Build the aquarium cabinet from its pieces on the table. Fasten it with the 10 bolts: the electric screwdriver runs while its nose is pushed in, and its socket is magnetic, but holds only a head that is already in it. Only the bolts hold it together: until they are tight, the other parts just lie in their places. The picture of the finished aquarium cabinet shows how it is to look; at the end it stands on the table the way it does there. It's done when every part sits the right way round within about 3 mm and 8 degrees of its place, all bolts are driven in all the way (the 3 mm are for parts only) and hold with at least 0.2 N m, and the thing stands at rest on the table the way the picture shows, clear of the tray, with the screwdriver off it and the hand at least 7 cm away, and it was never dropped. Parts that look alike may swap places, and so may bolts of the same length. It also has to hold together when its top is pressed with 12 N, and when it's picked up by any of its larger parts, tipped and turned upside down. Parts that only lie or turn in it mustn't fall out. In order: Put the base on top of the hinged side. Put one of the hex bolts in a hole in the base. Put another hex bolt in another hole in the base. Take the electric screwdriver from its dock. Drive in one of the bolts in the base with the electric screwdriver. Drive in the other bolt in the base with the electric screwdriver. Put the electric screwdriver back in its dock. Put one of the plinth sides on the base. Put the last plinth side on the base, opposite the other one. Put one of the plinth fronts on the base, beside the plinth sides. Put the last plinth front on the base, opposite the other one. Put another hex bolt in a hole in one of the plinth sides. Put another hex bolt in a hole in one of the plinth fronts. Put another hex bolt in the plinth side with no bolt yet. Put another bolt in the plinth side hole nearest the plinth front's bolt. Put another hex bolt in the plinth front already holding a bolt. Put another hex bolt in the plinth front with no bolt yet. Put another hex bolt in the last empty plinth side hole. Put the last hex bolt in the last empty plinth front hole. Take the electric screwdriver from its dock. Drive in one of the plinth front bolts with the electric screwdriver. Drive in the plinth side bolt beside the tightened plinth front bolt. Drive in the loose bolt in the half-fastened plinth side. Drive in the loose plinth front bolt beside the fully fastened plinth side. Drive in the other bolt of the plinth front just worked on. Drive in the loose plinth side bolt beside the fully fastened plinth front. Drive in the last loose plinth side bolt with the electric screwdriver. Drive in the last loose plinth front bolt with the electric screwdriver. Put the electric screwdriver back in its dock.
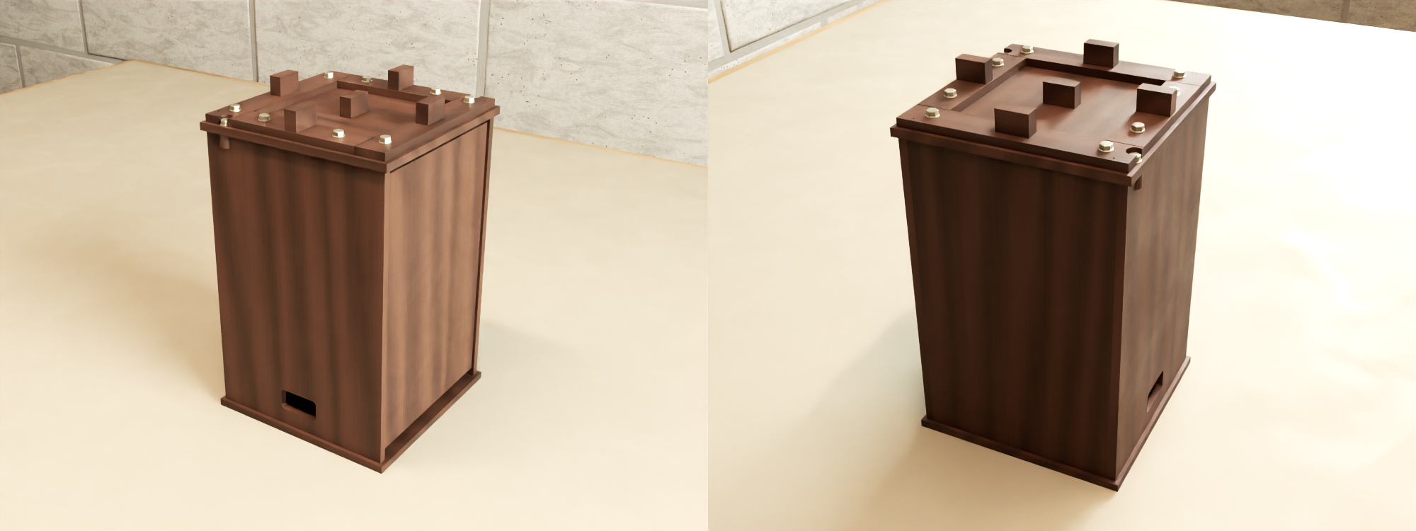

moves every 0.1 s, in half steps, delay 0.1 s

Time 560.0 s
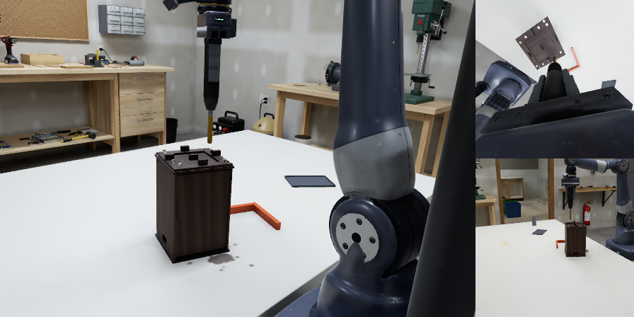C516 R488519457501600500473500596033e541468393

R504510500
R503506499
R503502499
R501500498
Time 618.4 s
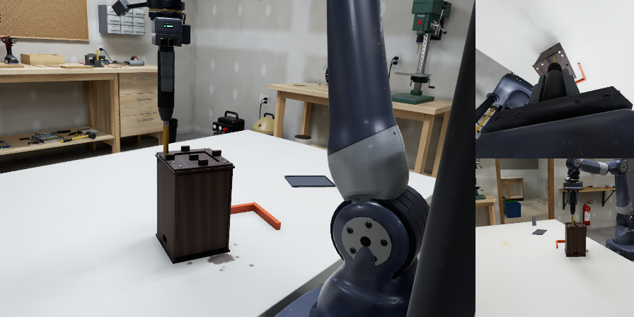C516 R466523445500600500474500596033e533470393

R502510501
hold
R502508501
R500510500
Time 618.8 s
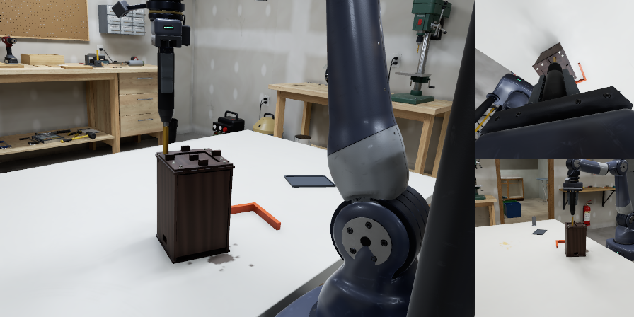C516 R466523446500600500474500596033e532470394

hold
hold
hold
hold
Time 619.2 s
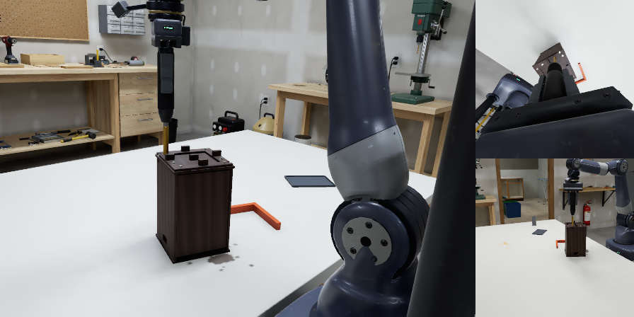C516 R466523446500600500474500596033e532470394

hold
hold
hold
hold
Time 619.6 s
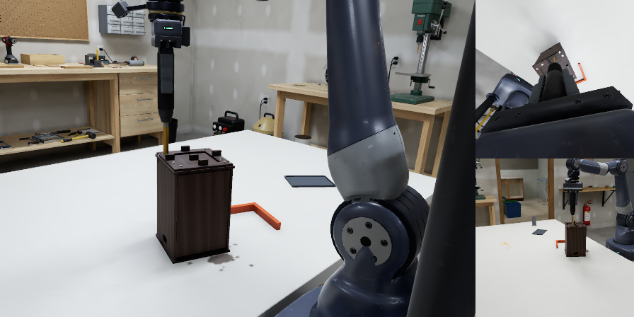C516 R466524446500600500474500596033e532470394

hold
R503510499
R503514499
R500520500
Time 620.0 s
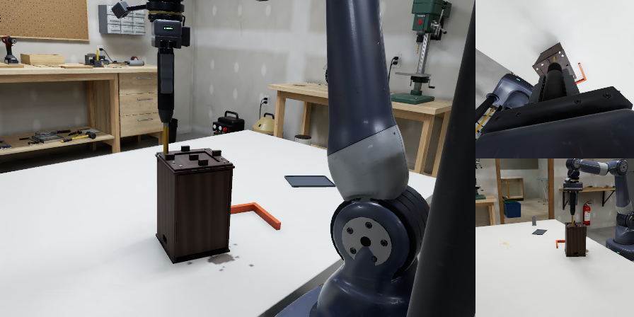C516 R466524445500600500474500596033e533470393

R500524500
R500528500
hold
R499530502
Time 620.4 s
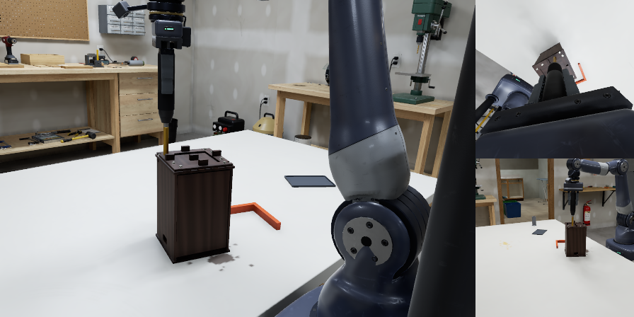C516 R466524445500600501474499596033e533470393

hold
R499530502
hold
hold
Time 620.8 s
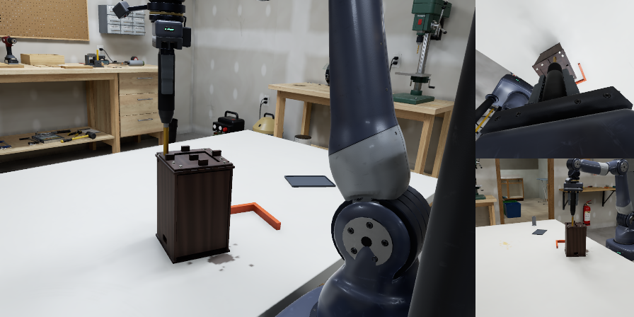C516 R466524445500600501474499596033e533470393

R499532502
hold
R499530502
hold
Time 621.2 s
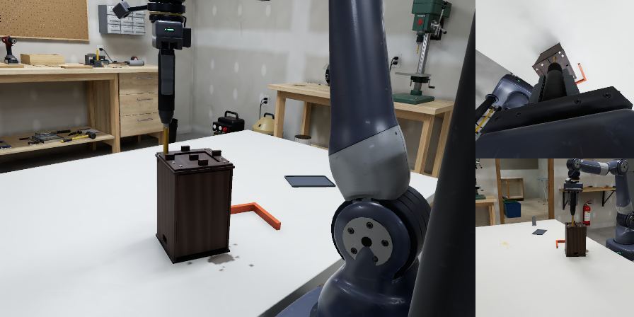C516 R467524445500600501474499596033e533470393

hold
R499530502
R499532502
hold
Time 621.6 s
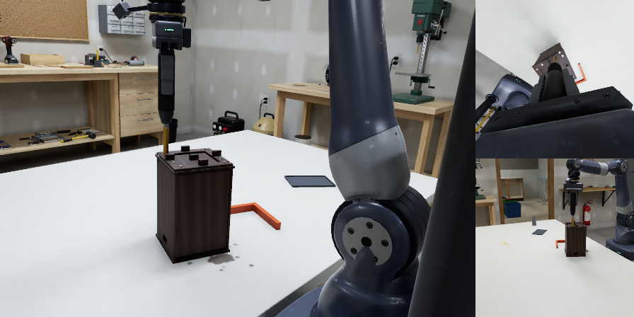C516 R466524445500600501474499596033e533470393

hold
hold
hold
hold
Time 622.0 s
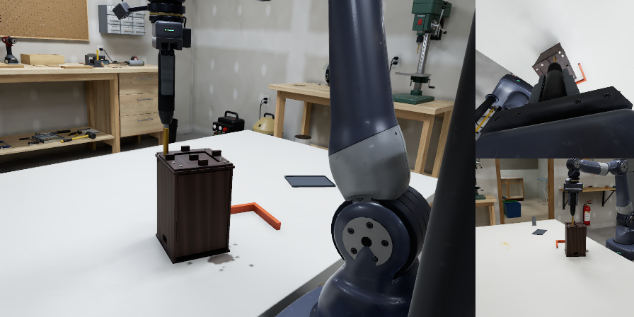C516 R466524445500600501474499596033e533470393

hold
hold
hold
hold
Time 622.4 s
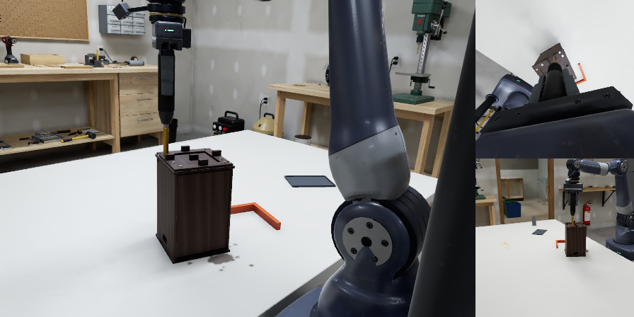C516 R466524445500600501474499596033e533470393

R500532500
hold
hold
R499530502
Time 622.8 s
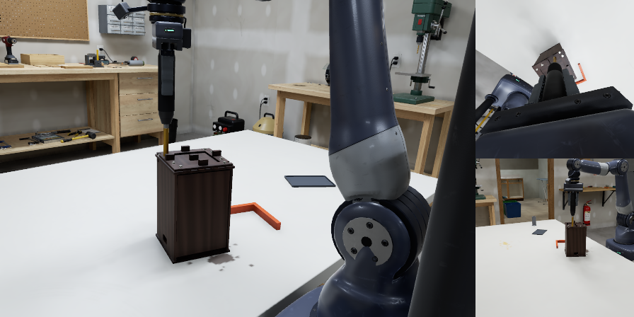C516 R467524445499600501473499596033e533470393

hold
hold
hold
hold
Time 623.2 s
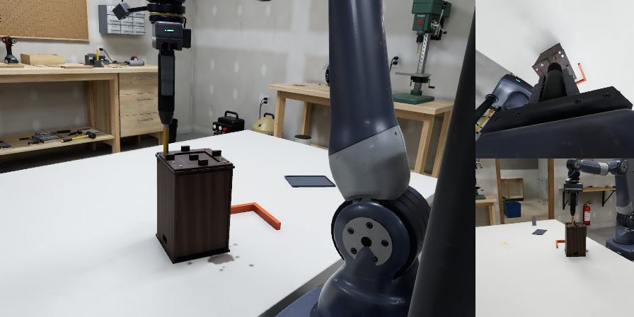C516 R466524445500600501474499596033e533470393

hold
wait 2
R499522502498496499500
R499506502498492499500
R502482501498492499500
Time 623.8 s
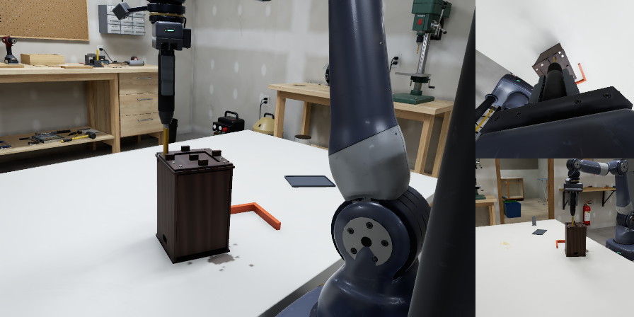C516 R466524445500600501472499596033e533470393

R502452501
R503448499500498500500
R503464499
R498480505500492500500
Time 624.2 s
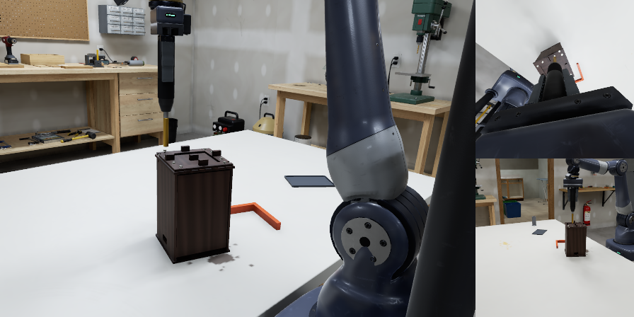C516 R466517446500600500469500595033e532470394

R492484514500480500500
R489490519500468500500
R491496516500456500500
R494498513500452500500
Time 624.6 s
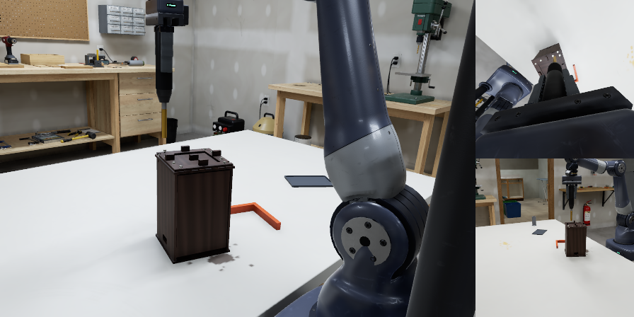C516 R465514448501600500456501590033e529472396

R495500511500458500500
R495504511500470500500
R497512507500484500500
R498512504
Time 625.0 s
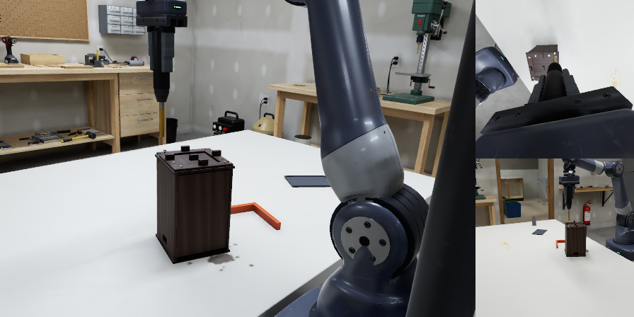C516 R463514451501600500431501572033e527473399

hold
hold
hold
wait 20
R506502501
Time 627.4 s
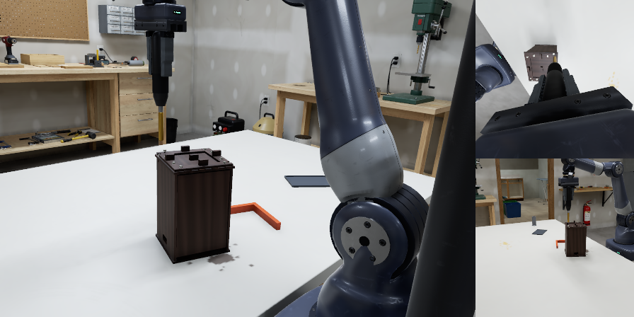C516 R462516451501600500429501571033e527473399

R508508501502498501500
R510512502
R511512500
R509510500
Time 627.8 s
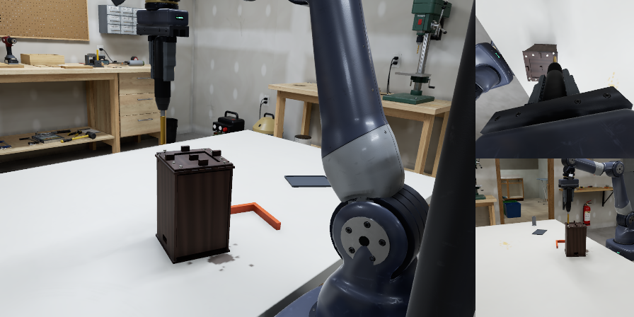C516 R464519452501600500429500570033e528472398

R506510501
R504508500
hold
R502500501
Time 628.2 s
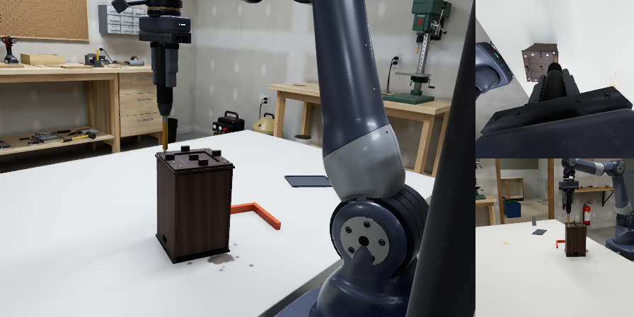C516 R465521452501600500429500570033e529472398

R502500501
R503502499
R503504499
R501506498
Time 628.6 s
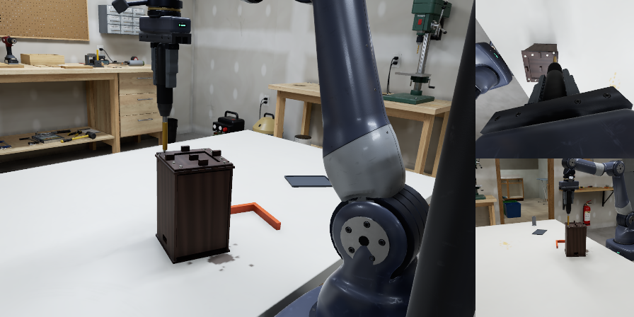C516 R465522452500600501429500570033e529472398

R500508500
R500510500
R502510501
R502510501
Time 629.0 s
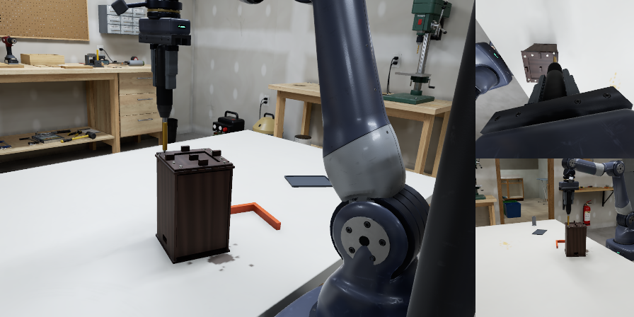C516 R464522452501600501429500570033e529472398

R503510499
R503508499
R503510499
hold
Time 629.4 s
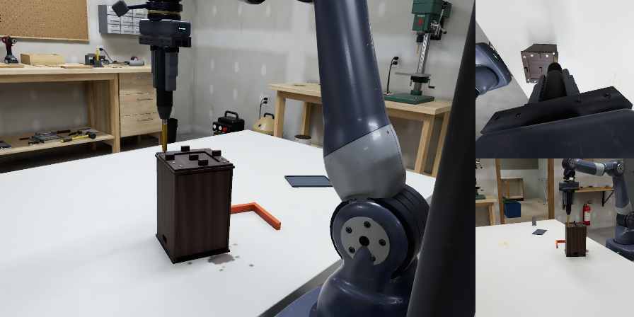C516 R465523452500600501429499570033e529472397

hold
R502508501
hold
R502510501
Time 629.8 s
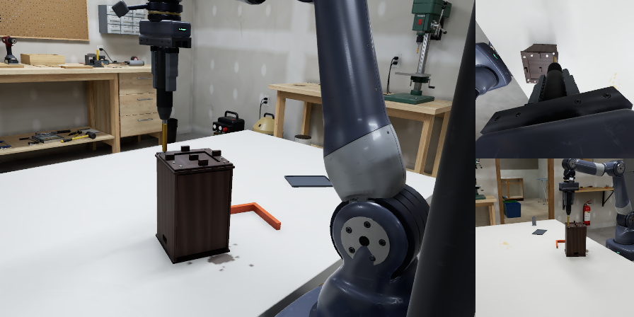C516 R465523452500600501429500570033e529472397

hold
hold
hold
hold
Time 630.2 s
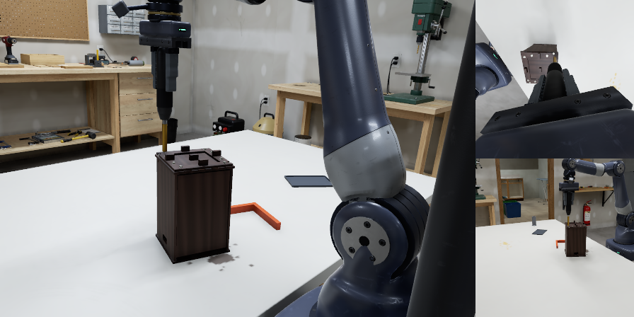C516 R465524452500600501429500570033e529472397

hold
hold
hold
R502512501
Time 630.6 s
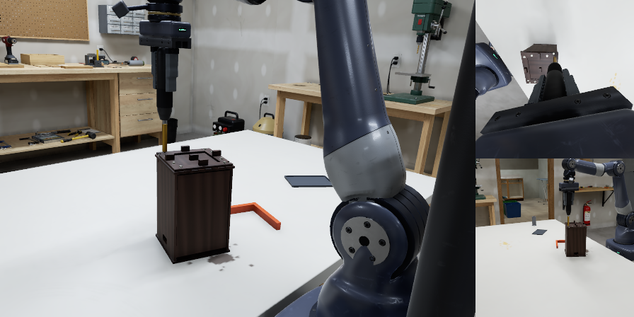C516 R465524452500600501429500570033e529472397

R502518501
R502522501
R500526500
R500528500
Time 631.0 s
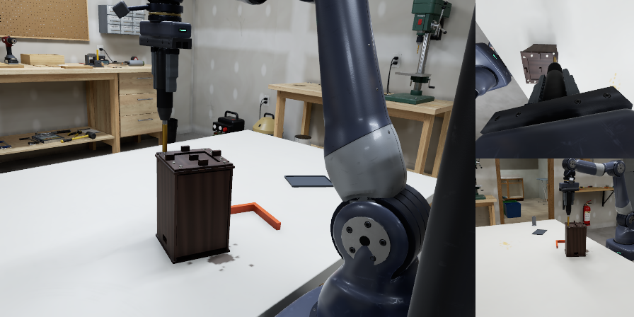C516 R465524451500600501429499570033e529472397

R500530500
hold
R501532503
hold
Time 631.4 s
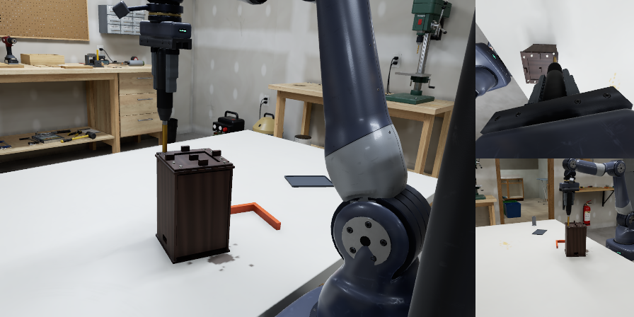C516 R465524451500600502429499570033e530471397

hold
R499530502
hold
hold
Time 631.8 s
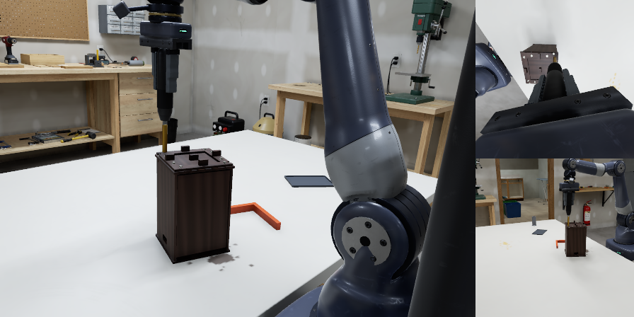C516 R465524451500600501429499570033e530472397

R499532502
hold
hold
hold
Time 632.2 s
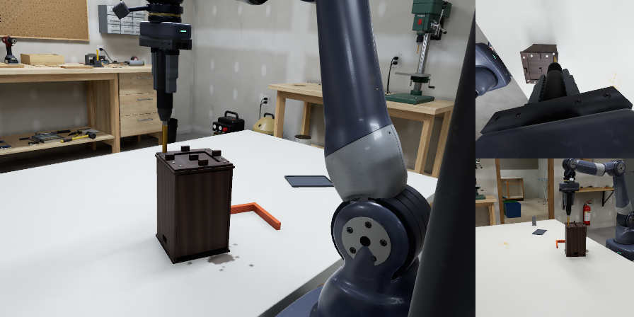C516 R465524451500600501429499570033e529472397

hold
hold
hold
hold
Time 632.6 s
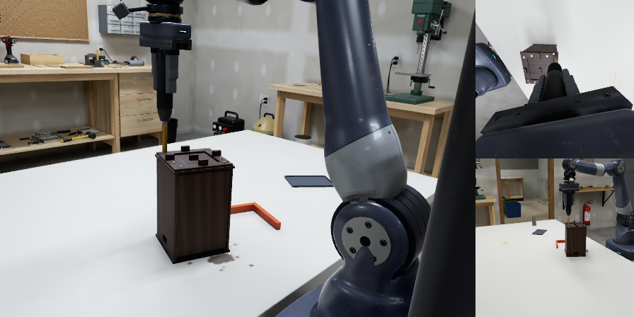C516 R465524451500600501429499570033e529472397

hold
hold
hold
hold
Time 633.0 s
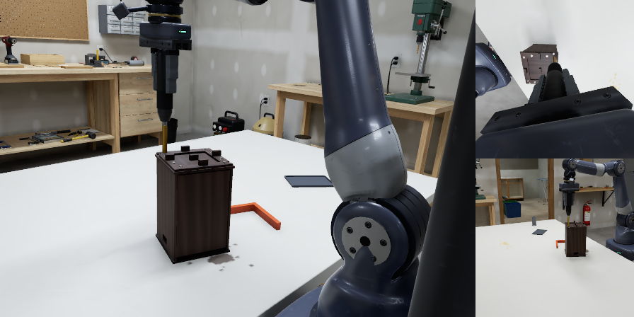C516 R465524451500600501429499570033e529472397

hold
hold
R502530501498502499500
hold
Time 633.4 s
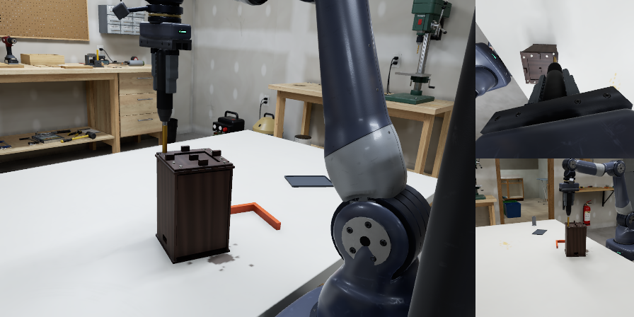C516 R465524451500600501429499570033e529472397

R499532502
hold
hold
hold
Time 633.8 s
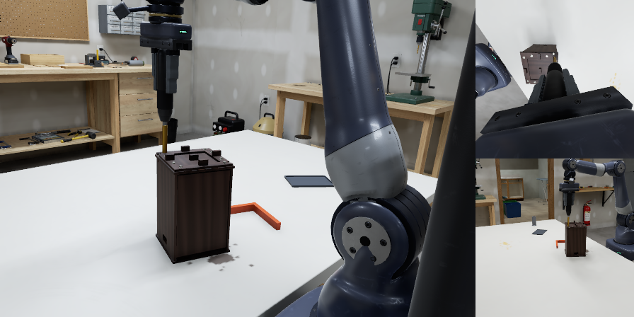C516 R465524451499600501429499570033e530472397

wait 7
R499526502
R499512502499494497500
R499492502499490497500
R500462500
R501442498500496500500
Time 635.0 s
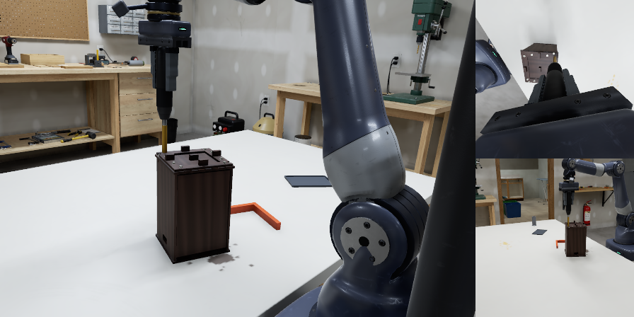C516 R464523452501600500426500567033e529472397

R501432498
R501448498
R502472501
R502490501
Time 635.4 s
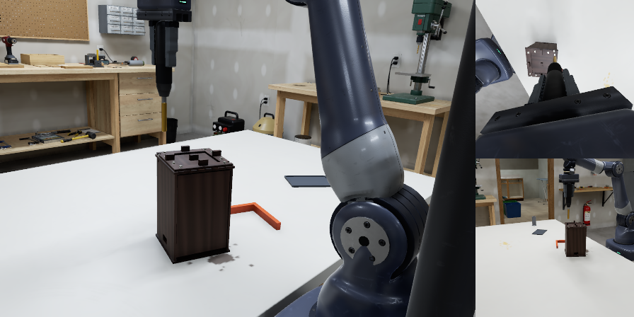C516 R464511451500600501425500566033e527473399

R503498499
hold
hold
hold
B500498500
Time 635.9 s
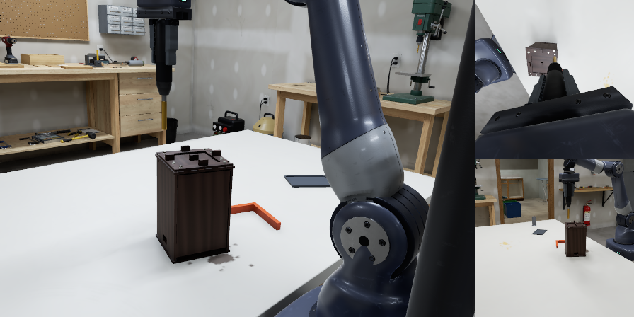C516 R464511451501600501425500566033e527473399

B500493500
B500484500
B500474500
B500464500
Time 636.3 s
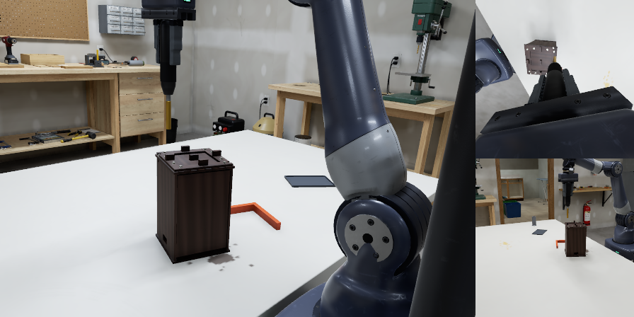C516 R467511454501600501425500566033e529473401

B500457500
B500450500
B500444500
B500439500
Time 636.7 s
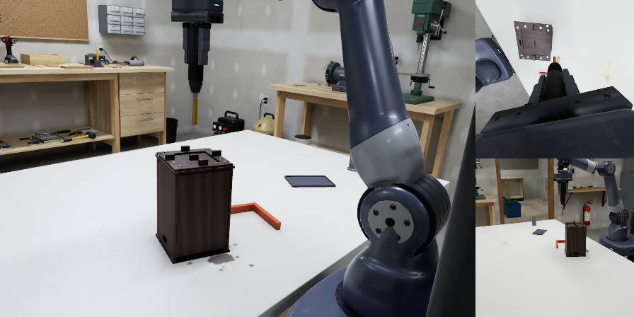C516 R481511469501600501425500566033e542473415

B500434500
B500432499
B500430499
B500431500
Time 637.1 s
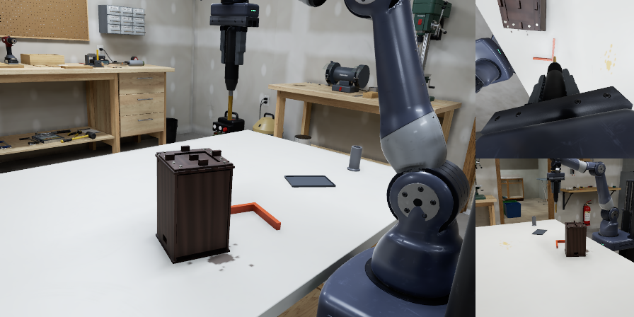C516 R500511490501600501425500566033e561473435

B500432500
B500435500
B500437500
B500442500
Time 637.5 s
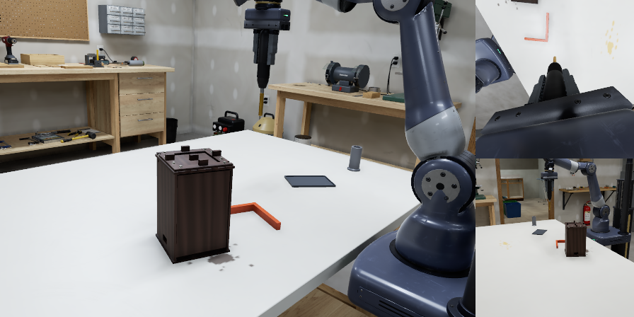C516 R520511512501600501425500566033e581473456

B500449500
B500455500
B500463500
B499472500
